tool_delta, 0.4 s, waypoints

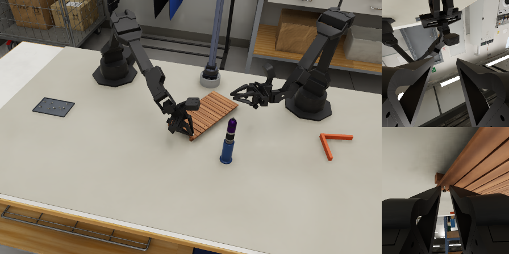R 39 851 868, 59 80 -11, 22 -3 98, 13. L 191 691 908, -99 -1 -13, 13 -26 -96, 36. Camera 887, 3 69 73, 100 -4 0

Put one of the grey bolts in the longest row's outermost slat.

R500501498499501501500 L500500500500500500500
